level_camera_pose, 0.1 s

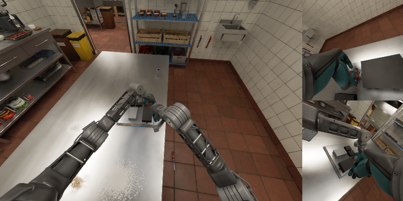R 27 514 261, -2 100 -1, -45 0 89, 0, tips 14 65 113, 20 39 120, 5 37 118, -10 43 55. L -18 675 470, -12 99 -5, -93 -13 -34, 5, tips 17 -32 107, 18 -62 108, 7 -43 74, -10 -40 66. Base. Head 19 52. Camera 1486, 0 79 61, 100 0 0
R507629315498600499455500589000t500500500i500500500m500500500r500500500 L496669368488599495407487466005t500500500i500500500m500500500r500500500 B500500500 E500500

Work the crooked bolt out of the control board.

Rt503500500i499497499r500499500 L496670367
